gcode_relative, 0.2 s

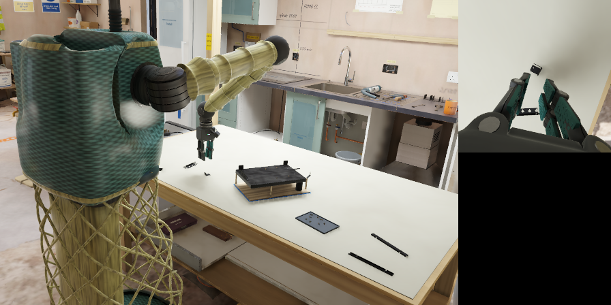R 600 29 99, 0 0 -100, -94 35 0, 29. Base. Camera -908 -1123 800, 78 52 -34, 57 -82 4

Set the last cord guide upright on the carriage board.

G91 G1 X4.4 Y19.5 Z-2.8 A0.2 B-0.2 C-12.2 S28.5
